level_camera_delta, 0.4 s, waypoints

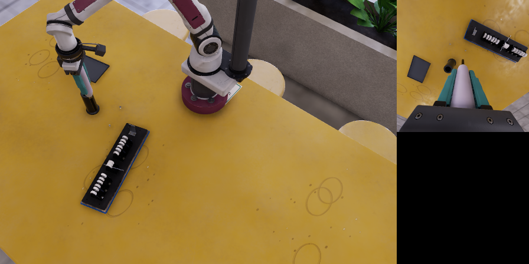R -340 898 709, 1 100 1, -6 1 -100, 29. Camera 1875, 0 85 52, 100 0 0

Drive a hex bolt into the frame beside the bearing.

R516562489499490500471
